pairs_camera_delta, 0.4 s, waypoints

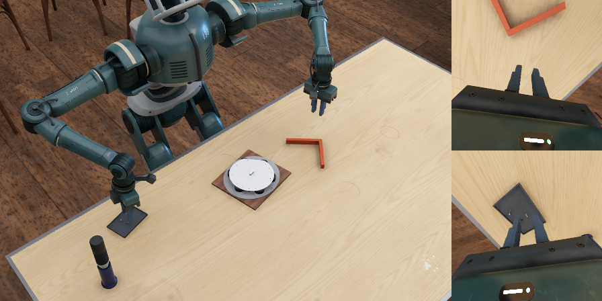R -313 199 1758, -5 74 67, 53 59 -61, 26. L 338 -147 2020, 3 71 71, -78 -43 46, 22. Base. Camera 1432, -2 -71 -71

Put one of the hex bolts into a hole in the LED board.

R: position x=+2 y=+7 z=+14 rotation rx=-0.2 ry=-5.8 rz=-5.7 | L: position x=+0 y=+0 z=+0 | base forward=+0 left=+0 turn_left=+0.0
